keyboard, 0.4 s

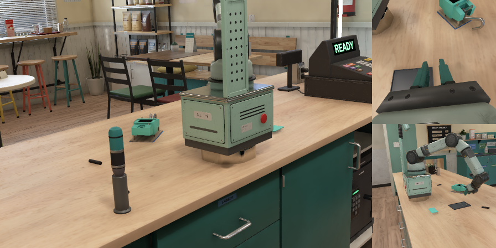R 78 467 2065, -46 67 -59, -81 -5 58, 27. Camera 552, -1 26 97, 100 5 0

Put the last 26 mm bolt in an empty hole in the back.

> d46 f32 w15 k5 e6 j1
